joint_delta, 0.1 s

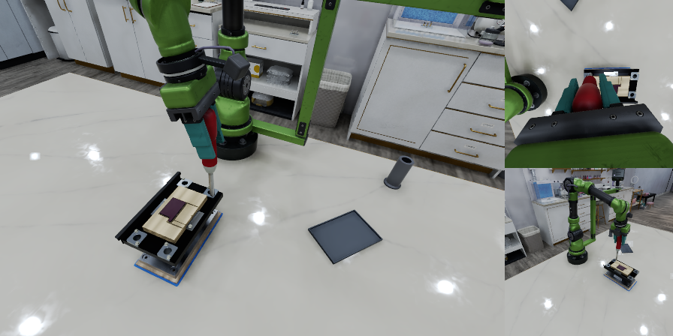R joints -2 -3 7 113 -9 84 60, 300 104 234, -5 24 -97, 99 17 0, 38. Camera 607 294 500, -70 -25 -67, -38 92 6

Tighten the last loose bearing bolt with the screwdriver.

R498500502508508483504462
